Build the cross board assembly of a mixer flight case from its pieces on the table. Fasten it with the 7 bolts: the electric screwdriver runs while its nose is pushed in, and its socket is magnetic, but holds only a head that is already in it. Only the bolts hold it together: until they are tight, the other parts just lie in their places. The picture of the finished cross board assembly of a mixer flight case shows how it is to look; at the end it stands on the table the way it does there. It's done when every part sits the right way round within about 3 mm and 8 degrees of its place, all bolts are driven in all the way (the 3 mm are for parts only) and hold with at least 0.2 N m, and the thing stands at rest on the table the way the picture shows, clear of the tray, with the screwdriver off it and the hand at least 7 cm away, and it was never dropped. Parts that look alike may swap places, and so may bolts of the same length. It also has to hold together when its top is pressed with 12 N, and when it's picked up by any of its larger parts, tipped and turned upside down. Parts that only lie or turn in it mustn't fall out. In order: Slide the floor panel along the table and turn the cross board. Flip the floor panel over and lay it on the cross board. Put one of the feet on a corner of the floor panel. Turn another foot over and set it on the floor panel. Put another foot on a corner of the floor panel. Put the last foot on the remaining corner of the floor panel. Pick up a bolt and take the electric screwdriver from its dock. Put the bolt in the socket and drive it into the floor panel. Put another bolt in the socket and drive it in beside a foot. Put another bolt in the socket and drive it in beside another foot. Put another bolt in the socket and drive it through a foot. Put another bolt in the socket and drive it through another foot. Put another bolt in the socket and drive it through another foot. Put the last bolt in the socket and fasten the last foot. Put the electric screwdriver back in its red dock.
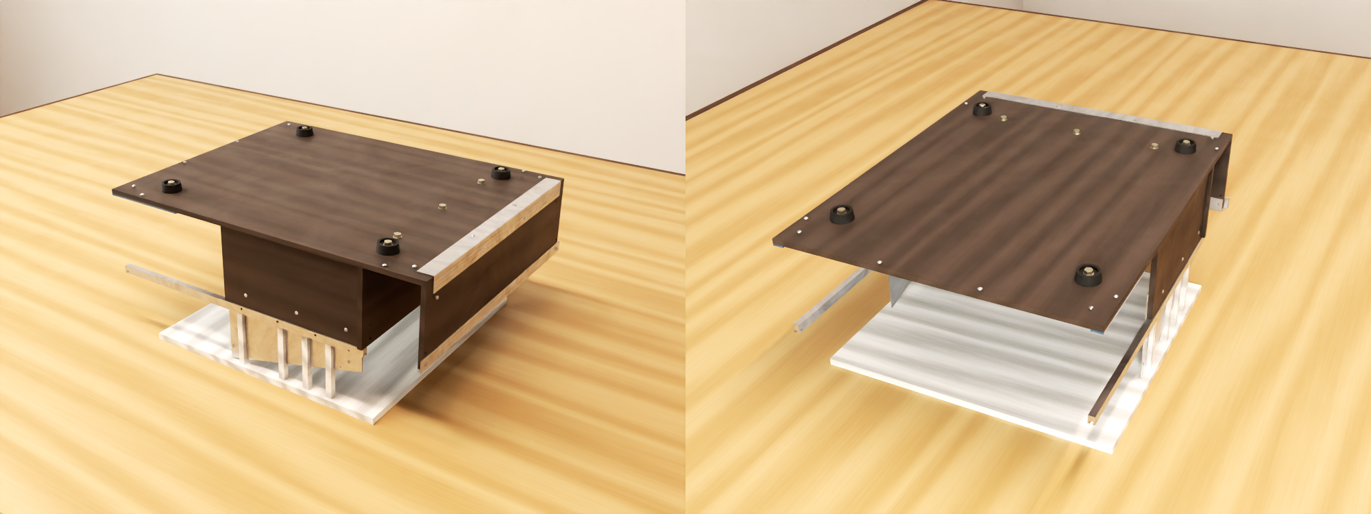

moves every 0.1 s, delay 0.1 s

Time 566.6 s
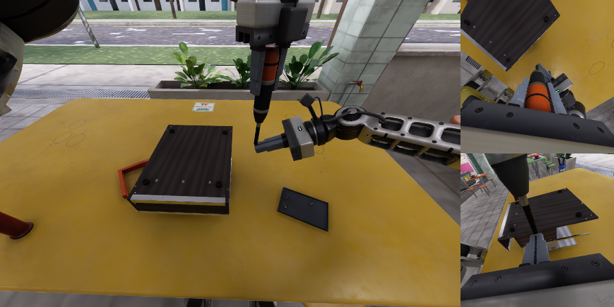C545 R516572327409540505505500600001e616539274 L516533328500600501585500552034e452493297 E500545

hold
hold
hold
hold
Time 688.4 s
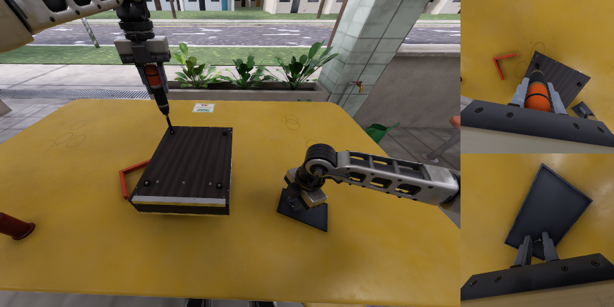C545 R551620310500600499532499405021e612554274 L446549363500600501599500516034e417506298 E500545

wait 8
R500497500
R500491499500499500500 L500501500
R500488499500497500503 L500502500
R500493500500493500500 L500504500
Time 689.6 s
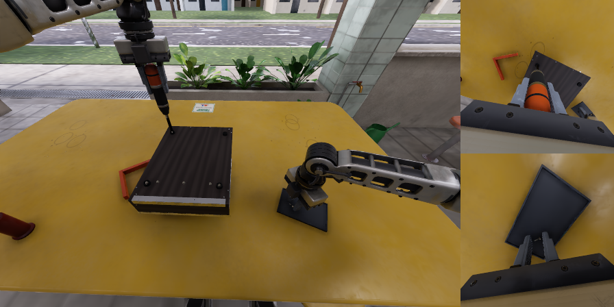C545 R551618310500600499533499405021e612553274 L446549363500600501599500516034e417506298 E500545

R500498501500488500497 L500505500
R500500500500485500500 L500505500
R500500500499483500497
R500499501499482500497
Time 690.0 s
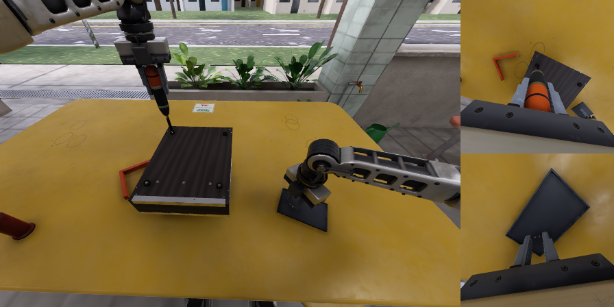C545 R551616310500600500547500412022e613552274 L446549363500600501599500516034e417506298 E500545

R500499501500481501497 L500504501
R500499500500481501496
R500499500500482500496 L499505501
R499499501500482500500
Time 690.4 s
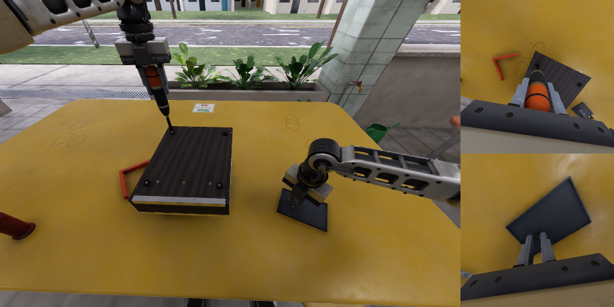C545 R551616310499600499570500428015e613551275 L446549363500600501599500517034e417506298 E500545

R499500501499481500500
R500500500499481500500
R500499500500482500500
R500499500500482500500 L500505500
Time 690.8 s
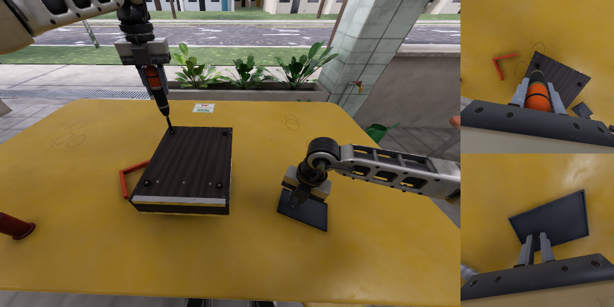C545 R550616310500600498587499451013e612551275 L446550363500600501599500516034e417507298 E500545

R500500501499482500503
R499500501499482500500
R499499501500482500497e500495503 L500504501
R499499500500481500500
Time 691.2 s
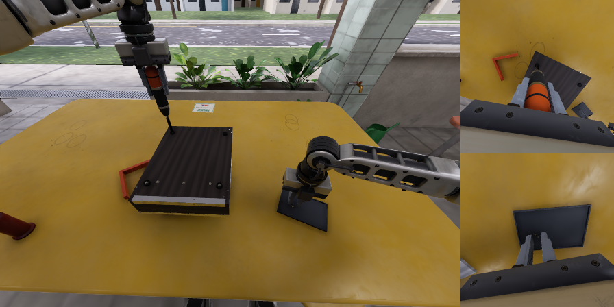C545 R550615310500600497597499476016e612550276 L446550363500600501599500517034e416507298 E500545

R500499500499481500497
R500499500499482500500
R500499500500482500500
R500500500500481500500
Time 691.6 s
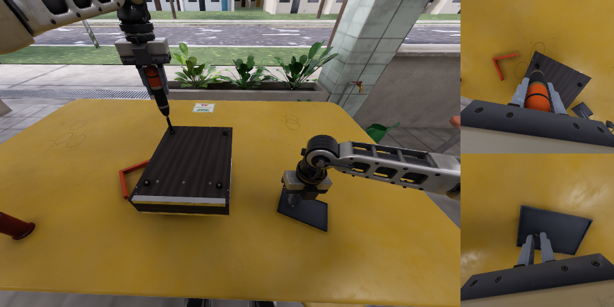C545 R550615310501600497600499504013e612548277 L446550363500600501599500517034e417507298 E500545

R500500500499482500500
R500499501499482500503
R500499500500482500500
R500499500500481500497
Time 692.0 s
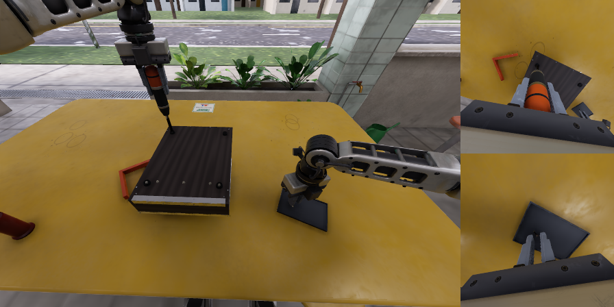C545 R550614310502600497595499531016e612548277 L446550363500600501599500517034e417507298 E500545

R500499500499481500500
R500500500499482500496
R500500500500482500500
R500500501500482500500
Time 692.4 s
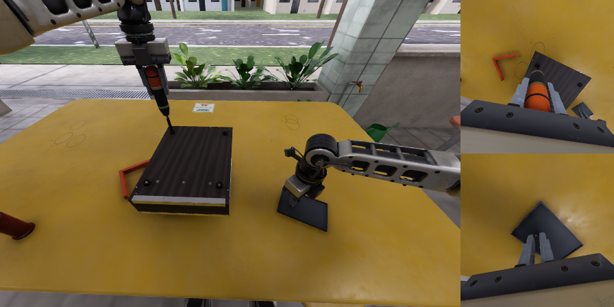C545 R550614310503600497583500556011e612547278 L446550363500600501599500516034e417507298 E500545

R500499501500482500500
R499499501500481500500
R500499501500481499500e499495503
R500499501499482499500
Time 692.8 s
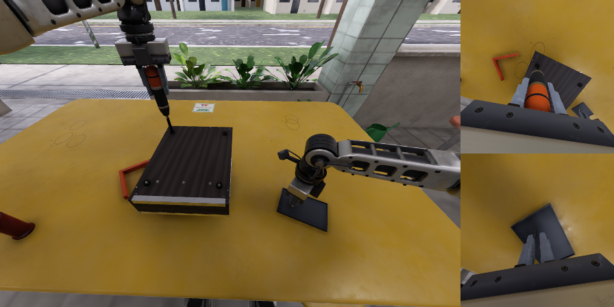C545 R550614310503600498564500577011e612547278 L446550363500600501599500516034e417507298 E500545

R500499500499482500500
R500500500500482500500
R500500500500482500500
R500499500500482499500
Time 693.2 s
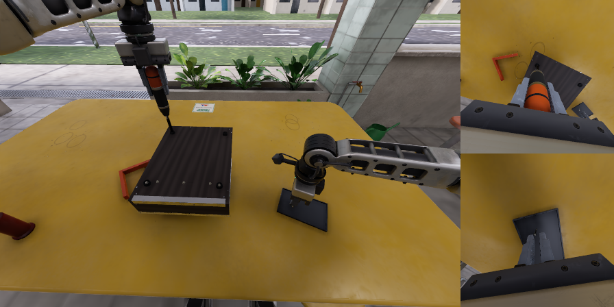C545 R550614310505600498540500592011e611545279 L446550363500600501599500516034e417507298 E500545

R500499500500481499500
R500500501500481500500
R500500501500482500500
R500499501500482500500
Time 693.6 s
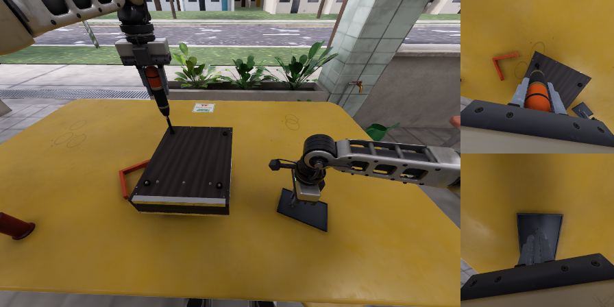C545 R550613310505600500513499599011e611545279 L446550363500600501599500516034e417507298 E500545

R500499500500482499500
R500499500500482499500
R499499501500481500500
R499499501500481500500
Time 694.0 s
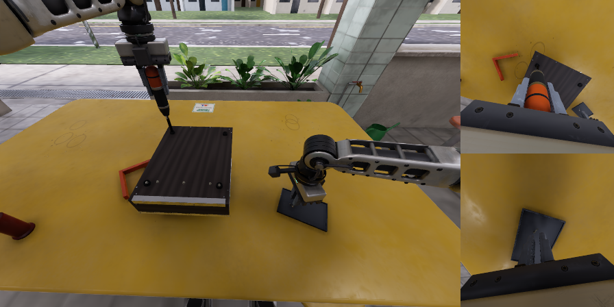C545 R550613310506600502486499599011e611544280 L446550363500600501599500516034e417507298 E500545

R500500500500482499500
R500500500500482499500e500495501
R500500501500482500500
R500499501500482500500
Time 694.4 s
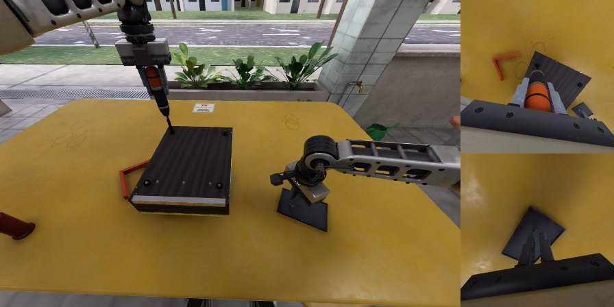C545 R550613310506600503459499591011e611543280 L446550363500600501599500516034e417507298 E500545

R500499501500482500500
R500499501500481500500
R500500501500481499500
R499500501500482499500
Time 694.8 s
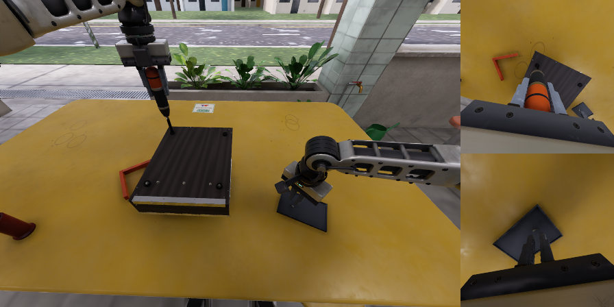C545 R550613311505600505435499576011e612542279 L446550363500600501599500516034e417507298 E500545

R499500500500482500500
R499500500500481500500
R499500501501481500500
R499500501501482500500
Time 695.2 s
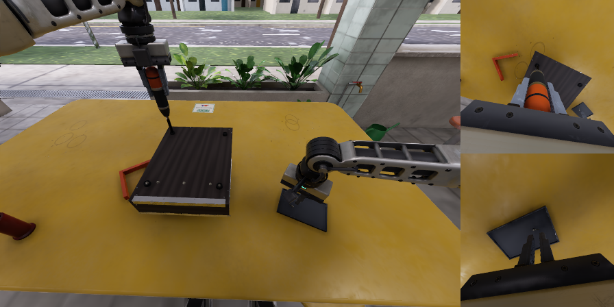C545 R550613311504600507416500555011e612542279 L446550363500600501599500516034e417507298 E500545

R500500501500482500500
R499500501500482500500
R499500500500482500500
R499501500500482500500
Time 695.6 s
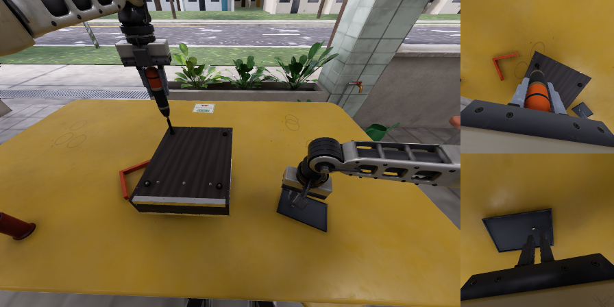C545 R550613311502600508405499530011e613541278 L446550363500600501599500516034e417507298 E500545

R499501501500482500500
R499501501501481500500e501495500
R499501501501481500500
R499500501500482500500
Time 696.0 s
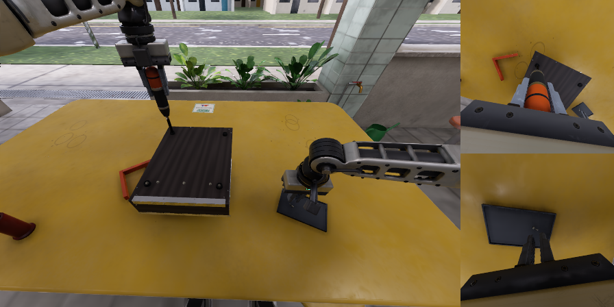C545 R549613311499600509400499502011e613540278 L446550363500600501599500516034e417507298 E500545

R499500500500482500500
R499501500501482500500
R499501501501482500500
R499501501500482500500
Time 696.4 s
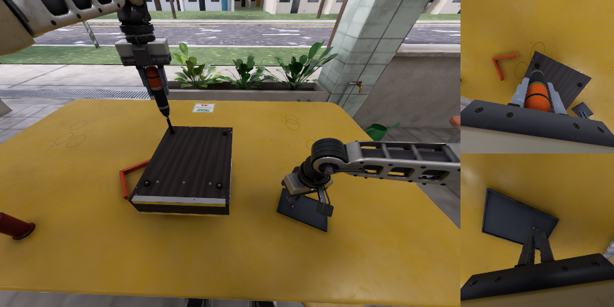C545 R549613311496600509403499475011e614539278 L446550363500600501599500516034e417507298 E500545

R499501501500483500500
R499500500500486500500
R499500500500489500500
R500500500500492500500
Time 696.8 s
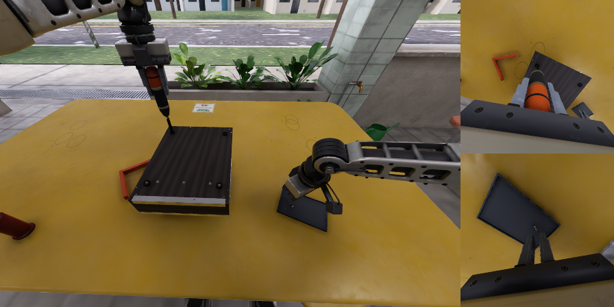C545 R548613312494599509412499452011e614538277 L446550363500600501599500516034e417507298 E500545

R500500500500495500500
hold
hold
hold
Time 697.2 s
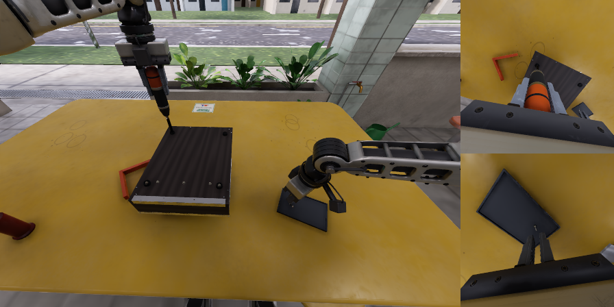C545 R548613312493599508417499445011e614538277 L446550363500600501599500516034e417507298 E500545

hold
hold
hold
hold
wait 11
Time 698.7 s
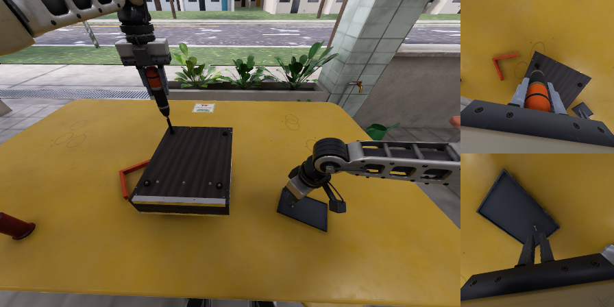C545 R548613312493599508417499445011e614538277 L446550363500600501599500516034e417507298 E500545

hold
hold
hold
hold
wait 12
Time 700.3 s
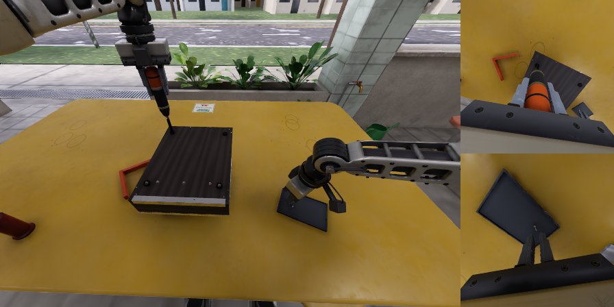C545 R548613312493599508417499445011e614538277 L446550363500600501599500516034e417507298 E500545

hold
hold
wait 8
R500503501
R500508501 L500504500
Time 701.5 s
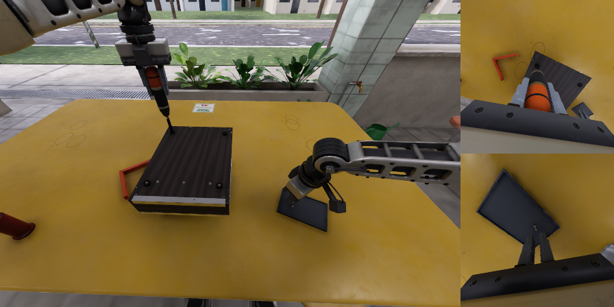C545 R548613312493599508417499445011e614538277 L446550363500600501599500516034e417507298 E500545

R500512501
R500513501
R500512501
R501510500
